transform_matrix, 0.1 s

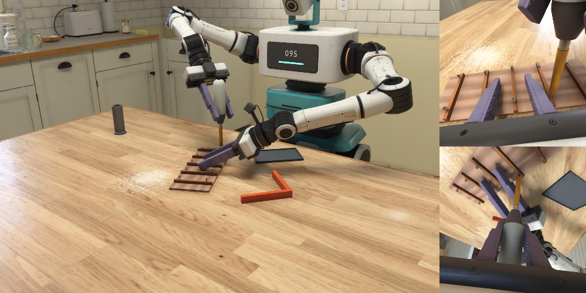R 527 6 914, 27 66 -70, -93 38 0, 35. L 592 -12 784, 41 -78 -47, -89 -46 0, 48. Base. Camera 1455 799 1275, -71 -62 -35, -65 76 -3
right matrix: -0.266 -0.926 0.269 0.527 -0.651 0.378 0.658 0.006 -0.711 0.000 -0.703 0.914; gripper: 0.035
left matrix: 0.214 -0.887 0.409 0.592 -0.419 -0.461 -0.782 -0.012 0.882 -0.004 -0.471 0.784; gripper: 0.048
base: 0.000 0.000 0.000

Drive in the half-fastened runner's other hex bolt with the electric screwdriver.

right matrix: -0.267 -0.926 0.268 0.528 -0.651 0.378 0.658 0.006 -0.710 0.001 -0.704 0.914; gripper: 0.000
left matrix: 0.225 -0.890 0.398 0.590 -0.446 -0.457 -0.770 -0.010 0.866 -0.005 -0.499 0.770
